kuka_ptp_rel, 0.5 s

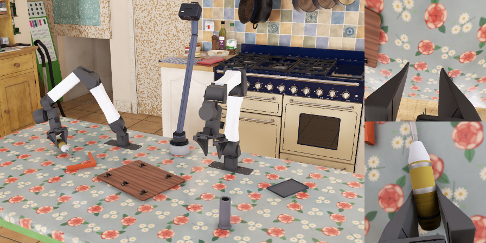R joints -62 26 102 67 65 54, 284 -504 798, 26 41 -88, 86 -50 2, 36. L joints -5 -13 108 70 88 -5, 290 321 914, 26 0 -97, 0 100 0, 56. Camera 1764 1012 1600, -83 -47 -32, -49 87 -1

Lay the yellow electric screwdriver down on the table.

R: PTP_REL {A1 0.11, A2 2.18, A3 1.70, A4 -3.41, A5 -1.16, A6 0.29}
R: GRIP(25.6)
L: GRIP(56.0)
